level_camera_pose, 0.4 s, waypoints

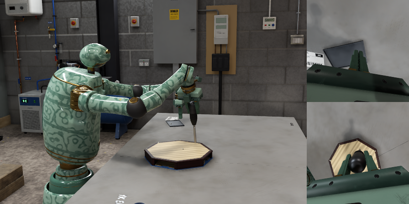R 187 388 1740, 21 92 32, 86 -2 -50, 36. L 165 554 2320, 0 100 0, -30 0 -95, 2. Base. Camera 1373, 0 19 98, 100 2 0
R547597685521592532586498450036 L541638830500600500470500405002 B500500500

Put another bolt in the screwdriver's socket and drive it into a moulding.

R540602724530583547587496450026 L541639830500600500470500405000
